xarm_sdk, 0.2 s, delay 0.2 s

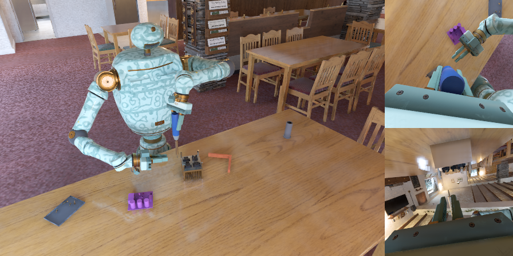R 457 -110 147, 24 96 -12, -97 24 -3, 13. L 473 -52 314, 12 -32 -94, -94 -35 0, 32. Base. Camera 1409 -492 930, -74 42 -52, 50 86 -2
right.set_servo_cartesian([456.9, -109.9, 147.0, -165.7, 82.6, -89.8])
right.set_gripper_position(98)
left.set_servo_cartesian([472.8, -51.7, 314.2, -179.9, -20.2, -69.7])
left.set_gripper_position(248)
base.move(0.0, 0.0, 0.0)

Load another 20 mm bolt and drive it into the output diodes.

right.set_servo_cartesian([444.0, -157.6, 141.1, -121.1, 63.0, -35.6])
left.set_servo_cartesian([486.8, -1.5, 306.0, -179.8, -19.8, -69.8])
left.set_gripper_position(1)
